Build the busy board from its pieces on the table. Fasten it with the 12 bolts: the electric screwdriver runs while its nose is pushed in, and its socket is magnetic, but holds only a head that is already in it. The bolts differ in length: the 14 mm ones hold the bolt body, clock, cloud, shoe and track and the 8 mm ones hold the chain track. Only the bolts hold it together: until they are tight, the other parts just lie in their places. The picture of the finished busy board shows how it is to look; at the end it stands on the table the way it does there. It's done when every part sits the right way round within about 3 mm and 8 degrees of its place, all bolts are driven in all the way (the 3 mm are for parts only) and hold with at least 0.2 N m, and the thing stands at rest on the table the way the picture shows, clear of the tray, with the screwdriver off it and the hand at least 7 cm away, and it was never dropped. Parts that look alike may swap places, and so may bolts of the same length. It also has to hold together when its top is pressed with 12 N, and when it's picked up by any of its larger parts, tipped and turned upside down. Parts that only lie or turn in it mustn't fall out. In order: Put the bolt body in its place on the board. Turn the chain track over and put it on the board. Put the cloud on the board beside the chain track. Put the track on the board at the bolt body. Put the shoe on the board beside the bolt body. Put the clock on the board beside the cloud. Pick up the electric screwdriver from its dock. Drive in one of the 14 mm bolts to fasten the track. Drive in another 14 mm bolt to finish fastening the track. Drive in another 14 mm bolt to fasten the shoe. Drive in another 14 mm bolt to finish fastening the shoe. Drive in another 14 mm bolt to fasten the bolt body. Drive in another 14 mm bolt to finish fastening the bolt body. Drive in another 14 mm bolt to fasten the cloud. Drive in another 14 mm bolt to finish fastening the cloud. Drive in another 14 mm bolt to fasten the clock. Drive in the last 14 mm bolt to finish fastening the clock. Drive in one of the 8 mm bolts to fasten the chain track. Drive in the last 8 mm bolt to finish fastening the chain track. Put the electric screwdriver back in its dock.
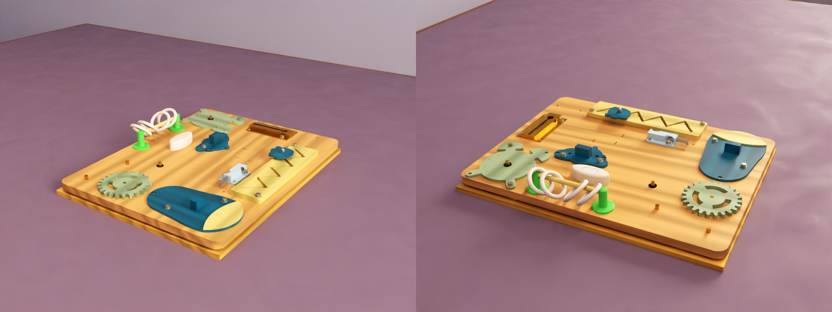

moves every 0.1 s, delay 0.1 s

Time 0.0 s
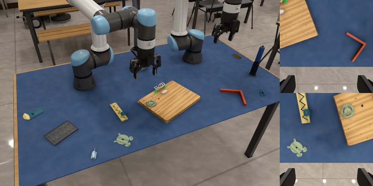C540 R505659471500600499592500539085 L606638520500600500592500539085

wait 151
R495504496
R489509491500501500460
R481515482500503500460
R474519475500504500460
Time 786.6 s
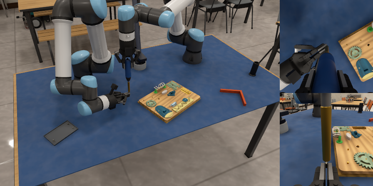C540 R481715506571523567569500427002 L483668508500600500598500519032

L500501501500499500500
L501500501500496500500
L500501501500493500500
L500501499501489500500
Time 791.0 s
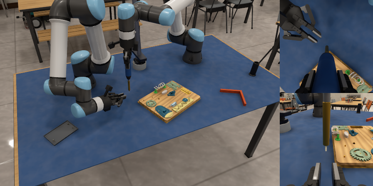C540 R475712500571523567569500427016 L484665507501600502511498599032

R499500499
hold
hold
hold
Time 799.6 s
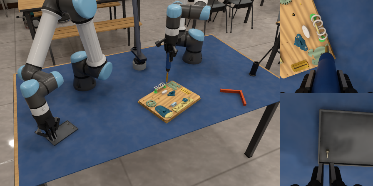C540 R393724434516598488560500580008 L543679549500600501464499593032

hold
hold
hold
hold
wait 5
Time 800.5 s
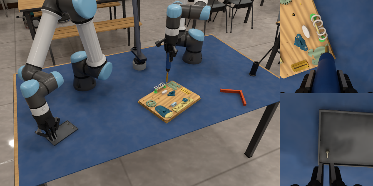C540 R393724434516598488560500580008 L543679549500600501464499593032

hold
hold
hold
hold
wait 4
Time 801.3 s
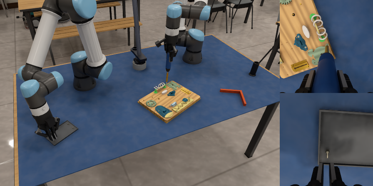C540 R393724434516598488560500580008 L543679549500600501464499593032

hold
hold
hold
hold
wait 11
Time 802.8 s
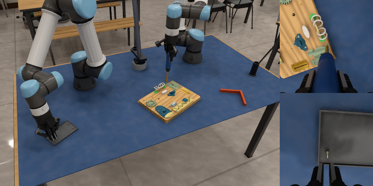C540 R393724434516598488560500580008 L543679549500600501464499593032

hold
hold
hold
hold
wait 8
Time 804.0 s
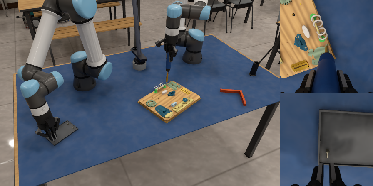C540 R393724434516598488560500580008 L543679549500600501464499593032

hold
hold
hold
hold
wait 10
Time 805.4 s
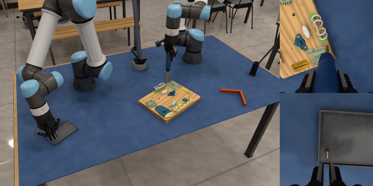C540 R393724434516598488560500580008 L543679549500600501464499593032

hold
hold
hold
hold
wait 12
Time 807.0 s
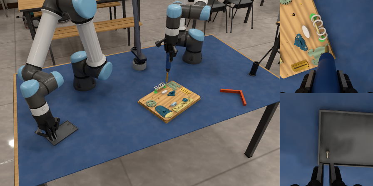C540 R393724434516598488560500580008 L543679549500600501464499593032

hold
hold
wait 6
L499501501
L499502501
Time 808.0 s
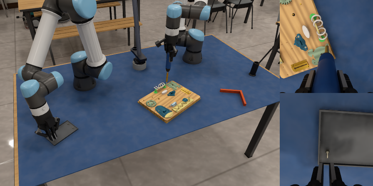C540 R393724434516598488560500580008 L543679549500600501464499593032

L500503500
L500502500
L500502500
L500503500
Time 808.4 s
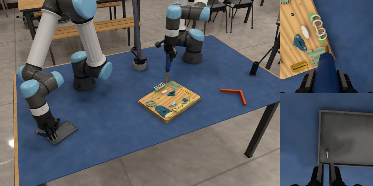C540 R393724434516598488560500580008 L543681549500600501464499593032

L500503500
L500502500
L500502500
L500503500
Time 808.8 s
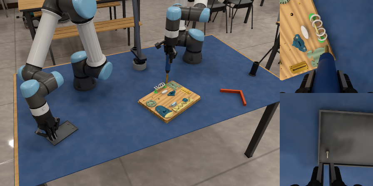C540 R393724434516598488560500580008 L543682549500600501464499593032

L500503500
L500503500
L500503500
L500503500
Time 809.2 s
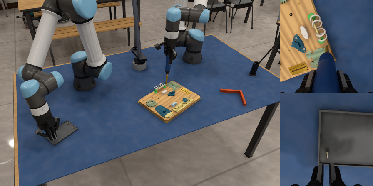C540 R393724434516598488560500580008 L543684549500600501464499593032

L500504500
L500505501
hold
hold
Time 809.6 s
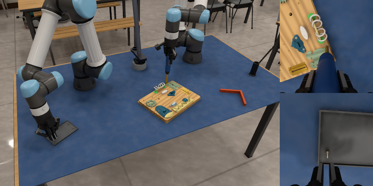C540 R393724434516598488560500580008 L543685549500600501464499593032

hold
hold
hold
L500504500
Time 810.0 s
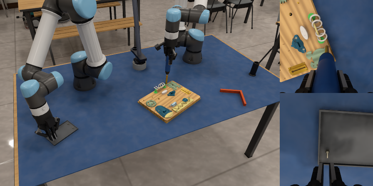C540 R393724434516598488560500580008 L543685549500600501464499593032

hold
R501501500 L500504500
R501504500
R501506501
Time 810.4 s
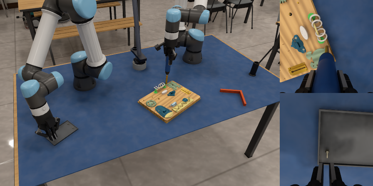C540 R393724434516598488560500580008 L543685549500600501464499593032

R500508502 L501504500
R500509501
R500507500 L500504500
R500504500
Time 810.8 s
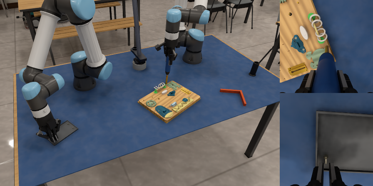C540 R393728435516598488560500580008 L543685549499600501464499593032

R500502500 L500504501
R500502500
L500504500
L500505500
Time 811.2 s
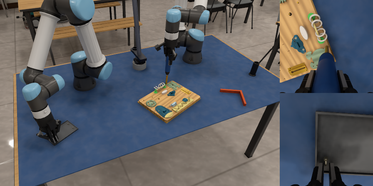C540 R393729435516598488560500580008 L543685549500600501464499593032

R499500500500500500503
R500500500500500500503
R499500499500500500497
R500501499
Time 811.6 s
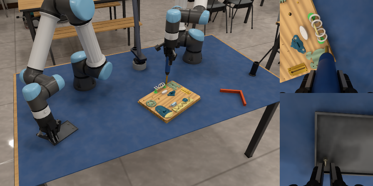C540 R393729435516598488560500580005 L543686549500600501464499593032

R501502500
hold
L500505500
hold
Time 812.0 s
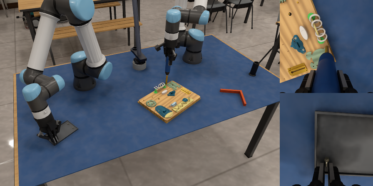C540 R394729435516598488560500580005 L543686549500600501464499593032

hold
hold
hold
hold
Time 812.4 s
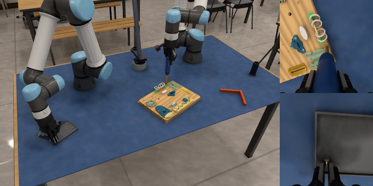C540 R394729435516598488560500580005 L543686549500600501464499593032

hold
R500501500
hold
R500501500 L501505500
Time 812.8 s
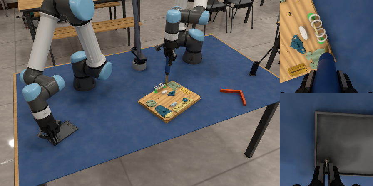C540 R394730435516598488560500580004 L543686549500600501464499593032

hold
R500501500500500500497 L501504501499500500500
hold
L500505501
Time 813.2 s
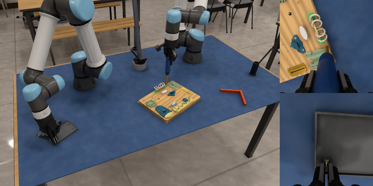C540 R394730435516598488560500580002 L543686549499600501464499593032

hold
hold
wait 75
R500500501 L500504501
R501494501 L500498501
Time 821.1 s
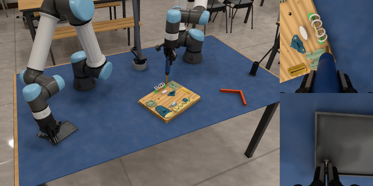C540 R394730435516598488560500580002 L543686549499600501464499593032

R502486503 L500489501
R511482510504504500500 L498476500500503500500
R520482517509508501500 L496462498500506500500
R524487521512510501500 L491465494500511500500
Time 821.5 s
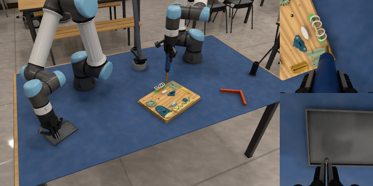C540 R397724438515598491563497578002 L542679549500600500466500594032

R525491522514512501500 L487474490500516500500
R524494522515513501500 L483483486501519500500
R523494522515513501500 L480485486500519500500
R523496522515512501500 L479489486500518500500
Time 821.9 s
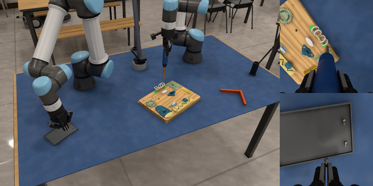C540 R408720447514599508576484563002 L536668545500600501490499600032

R524496520515512501500 L479490485500519501500
R526497521515513501500 L478492483500519501500
R527498522515513501500 L475493482500519500500
R527498522515513500500 L477495483500518500500
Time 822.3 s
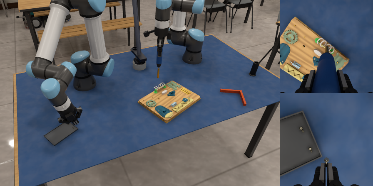C540 R418718456516595526587474543002 L526665538500600500519500598032

R527497523515513500500 L478496484500519501500
R526497523515512500500 L478495483500519501500
R526499522515513500500 L477495483500519500500
R526499520515513500500 L478495484500518500500
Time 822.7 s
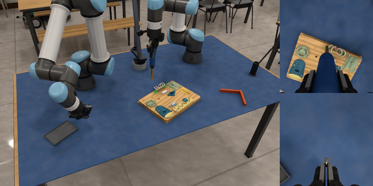C540 R430717466522588542593468519002 L516663531500600501546499589032

R526497520515513501500 L478496484500518501500
R526497520515513501500 L477497484500518501500
R526498520515513500500 L478497485499519501500
R527498519515513500500 L477497485499519500500
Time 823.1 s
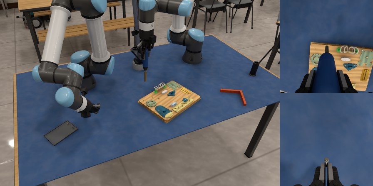C540 R443716475531577556594468491002 L505661523500600501572500569032

R528498519515513500500 L476497483500518500500
R528498520515513500500 L477498483500518500500
R527499521515513500500 L478497483500519501500
R526500521515513501500 L477498482500519501500
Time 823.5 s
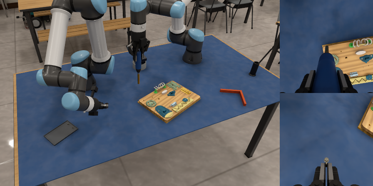C540 R454716482541566563591473470002 L496660517500600501587499549032

R525499521515513501500 L476501482500518500500
R525498522515513500500 L477503483500516500500
R524497522515513500500 L482504486500514501500
R525497522515514500500 L488508491500509501500
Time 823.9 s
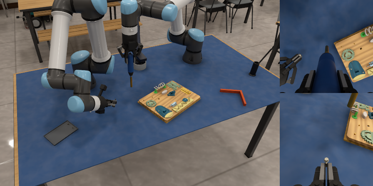C540 R465715492553552567584483448002 L486661510500600501597500525032

R524498522514513501500 L493510497499503500500
R523499522513512501500 L498508499
R522500521511511500500 L500505498500500500500
R518501518508508500500 L501502499
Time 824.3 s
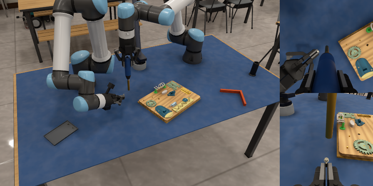C540 R475714501564539566573496431002 L483665508500600500598500520032

R512500513504504500500
R508500508
R504500505
R502500503
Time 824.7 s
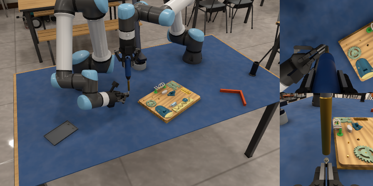C540 R480715506568535564569500428002 L483666508500600501598500520032

hold
R500500500
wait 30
L500500500
L499501499
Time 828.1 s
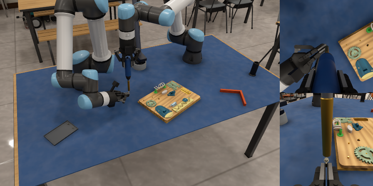C540 R481715506568535564569500427002 L483666508500600501598500520032

L499502499
L499503500
L500503500
L500502500
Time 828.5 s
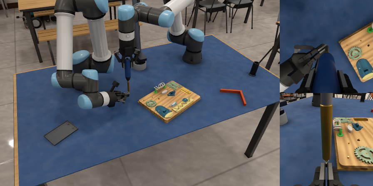C540 R481715506568536564569500427002 L483667508500600501598500520032

L500501500
L500501500
L500501500500498500500
R500499500 L501501501500495500500
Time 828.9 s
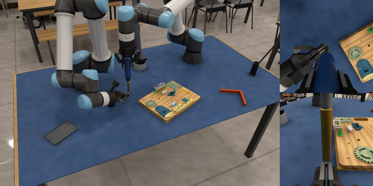C540 R481715506568536564569500427002 L483668508500600501598500520032

L500500501500490500500
L499500501500486500500
L499501500500485500500
L501500499500484501500
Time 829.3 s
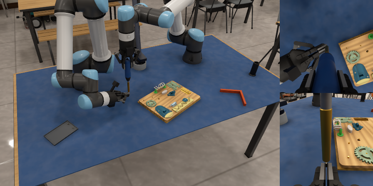C540 R481715506568536564569500428002 L483668508500600500593500536032

L501500499500483501500
L501500499500482500500
L501500499500475500500
L501500499500465500500
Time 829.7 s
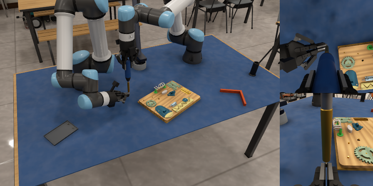C540 R481715506568536564569500427002 L483668508500600501580500560032

L501500500500458500500
L501500500500456500500
L501500500500455500500
L501499500500455500500
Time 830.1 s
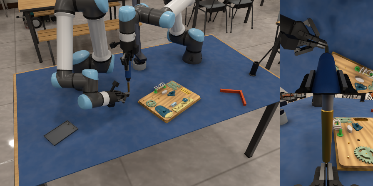C540 R481714506568536564569500427002 L484668508499600501528499596032

L500498500500457499500
L500499500500462499500
L501500501499482500500
L500500501499509500500
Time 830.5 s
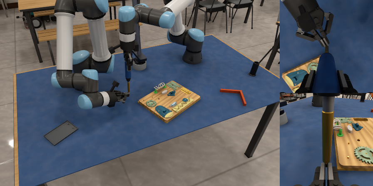C540 R481714506568536564569500427002 L484668508500600501470499595032

L500500499500524500500
L500500499500528500500
L500500499500527500500
L498499501499527499500
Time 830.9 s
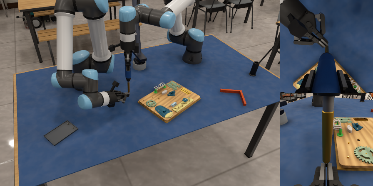C540 R481715506568536564569500427002 L484668508499600501504499600032

L500499501499519500500
hold
L500500499500501500500
hold
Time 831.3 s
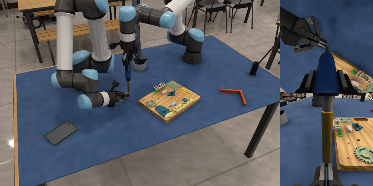C540 R481715506568536564569500427002 L484668508499600500526500597032

hold
hold
L500499500500500500500
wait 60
R500500500501500500510
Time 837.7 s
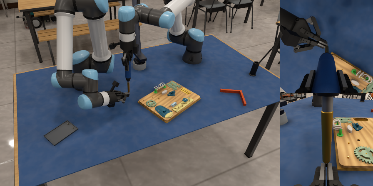C540 R481715506568536564569500427002 L483668508500600500526500597032

hold
hold
L500499499
R499500499 L501498500
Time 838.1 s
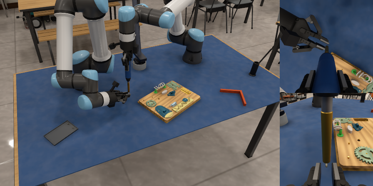C540 R481715506568535565569500427016 L483668508500600500526500597032

R495498495 L503493502
R490495490499500500493 L507488504500499500500
R483492483496498500500 L520489510500496500500
R477492478493495499500 L533493516500493500500
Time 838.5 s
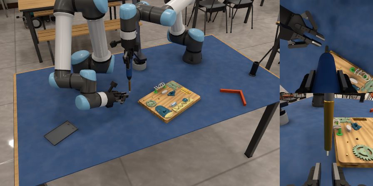C540 R477713503568536564569499428016 L486665509500600500524500597032

R479495479490491499500 L542496520500491500500
R483499482488489499500 L548499523500490500500
R485501484486488500500 L549500524500489500500
R485502485485488500500 L548500524500489499500
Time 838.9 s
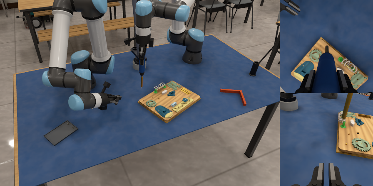C540 R468711495560546566577487438008 L505665518499600500511500599032

R485501486485488499500 L547503521501489499500
R485501486486488499500 L546505519501489499500
R483501486486488500500 L547505520501489499500
R482501486485488500500 L545503523500489499500
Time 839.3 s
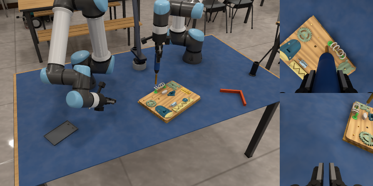C540 R460712488547561563588474460008 L529667528499600500492500600032

R482501486485488499500 L546504523500488499500
R481502487485488499500 L548506523500489499500
R481502487486489500500 L547509521501489499500
R482501486486489500500 L545510522500489499500
